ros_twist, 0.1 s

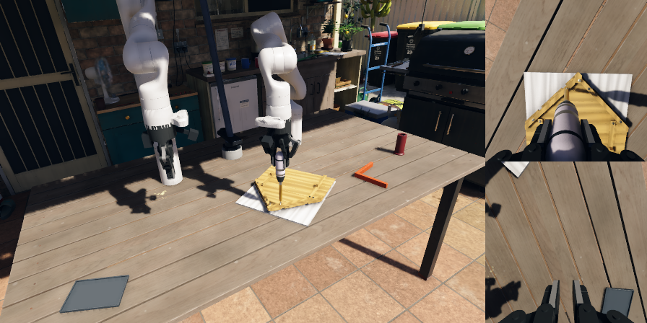R 439 -398 251, 0 0 -100, 94 -33 0, 14. L 507 -60 206, 1 1 -100, -86 -50 -1, 32. Camera 1196 -536 641, -80 39 -46, 47 88 -7

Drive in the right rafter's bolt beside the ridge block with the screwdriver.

right_twist: {linear: {x: 0.000, y: 0.000, z: 0.000}, angular: {x: 0.00, y: 0.00, z: 0.00}}
right_gripper: {position: 0.014}
left_twist: {linear: {x: 0.006, y: -0.002, z: -0.011}, angular: {x: 0.00, y: 0.00, z: 0.00}}
left_gripper: {position: 0.000}
